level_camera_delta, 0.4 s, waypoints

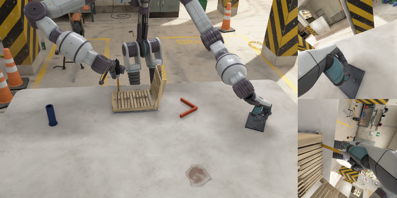R -123 812 1552, 84 44 31, -41 16 90, 0, tips 86 117 98, 31 58 100, 6 49 86. L 604 942 1240, 10 99 -7, -91 6 -42, 0, tips 24 -49 133, 28 -65 135, 8 -55 84. Base. Camera 966, 0 54 84, 100 0 0

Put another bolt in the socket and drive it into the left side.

R500502500501500500500t498501501i500500496m501502494 L500497500500500500500t500498499i500503499m500500501 B500500500
